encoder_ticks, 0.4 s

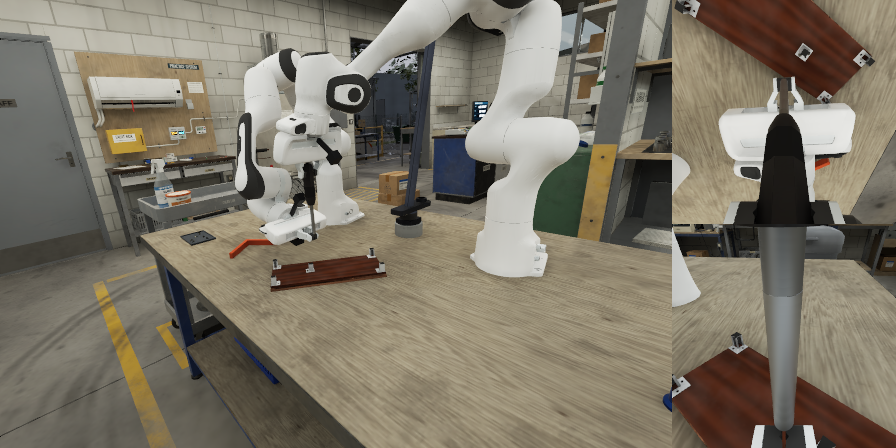R joints -10 27 32 142 98 58 12, 414 -36 863, -8 96 -27, 100 8 0, 2. L joints 10 -7 36 135 20 42 -57, 412 -25 1047, 1 -24 -97, 100 2 0, 28. Camera 923 667 1168, -62 -72 -30, -74 67 -7
1938,2361,2411,3661,3158,2707,2190,2,2157,1970,2454,3582,2276,2531,1397,28

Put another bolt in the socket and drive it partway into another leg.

1939,2361,2411,3661,3160,2705,2189,0,2132,1943,2498,3614,2234,2467,1735,0
